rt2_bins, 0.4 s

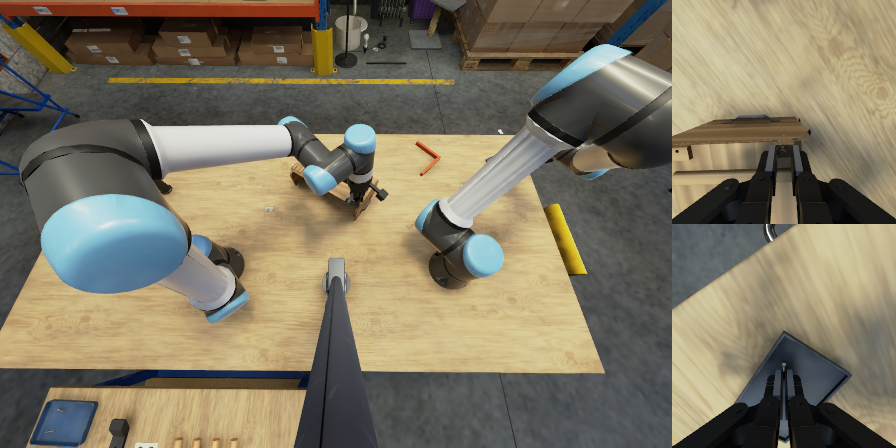R 515 -755 29, 3 3 -100, -87 49 -1, 2. L 274 -77 145, -4 -8 -100, -82 58 -2, 13. Camera -103 0 839, 38 0 -93, 1 -100 0

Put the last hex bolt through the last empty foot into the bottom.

0 127 128 138 128 128 128 255 127 128 136 128 128 128 215
